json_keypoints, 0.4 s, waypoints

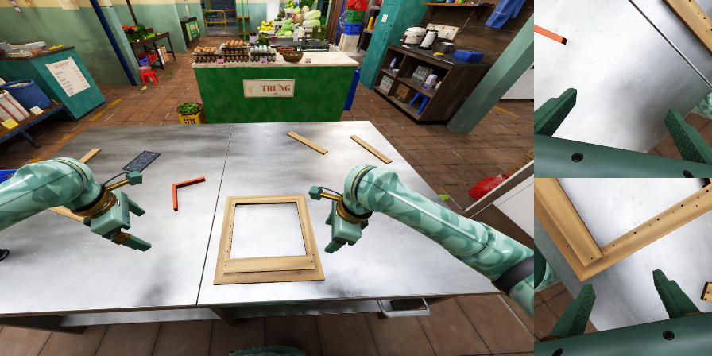R 397 -184 111, 6 10 -99, 96 -28 3, 72. L 424 324 134, 11 -18 -98, -86 -50 0, 110. Base. Head -2 45. Camera 168 -3 566, 71 -3 -71, -4 -100 0
{"right": {"points": [390.1, -196.8, 230.4, 352.8, -171.4, 110.0, 441.3, -197.5, 112.4]}, "left": {"points": [411.2, 345.0, 251.6, 367.8, 291.0, 134.0, 480.1, 356.3, 134.3]}, "base": [0.0, 0.0, 0.000], "head": [-0.038, 0.783]}

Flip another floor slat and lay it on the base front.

{"right": {"points": [420.3, -344.5, 251.0, 393.9, -297.9, 134.1, 470.0, -350.1, 132.6]}, "left": {"points": [411.2, 344.6, 251.6, 367.7, 290.8, 134.0, 480.0, 356.1, 134.3]}}
